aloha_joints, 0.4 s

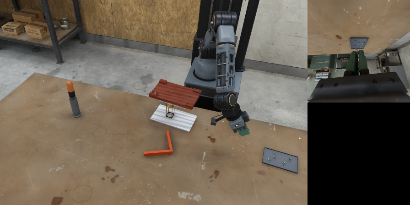R joints -16 35 100 48 49 61, 504 239 134, -6 57 -82, -98 -18 -6, 6. Torso joints 460. Base. Camera 1387 123 979, -72 -24 -65, -32 95 0
[-0.281, 0.611, 1.743, 0.842, 0.863, 1.066, 0.06, 0.460, 0.000, 0.000, 0.000]

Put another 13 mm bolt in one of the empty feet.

[-0.045, 0.497, 1.853, 0.986, 0.993, 0.892, 0.00, 0.460, 0.000, 0.000, 0.000]
